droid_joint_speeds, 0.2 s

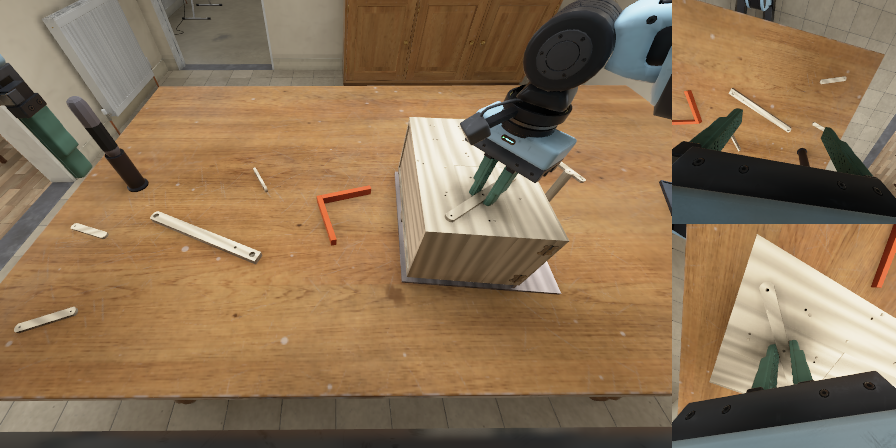R joints -26 140 53 101 113 -72 105, 523 -239 173, 0 1 -100, 82 57 0, 17. L joints 142 63 -85 108 -73 109 -132, 449 339 293, 0 0 -100, 0 100 0, 110. Torso joints 356. Base. Camera 207 0 490, 62 0 -78, -1 -100 0

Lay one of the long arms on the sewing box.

[0.03, 0.00, 0.00, 0.00, 0.02, -0.04, 0.00, 0.76, 0.00, 0.00, 0.00, 0.01, 0.00, 0.00, 0.01, 0.00, 0.000, 0.000, 0.000, 0.00]
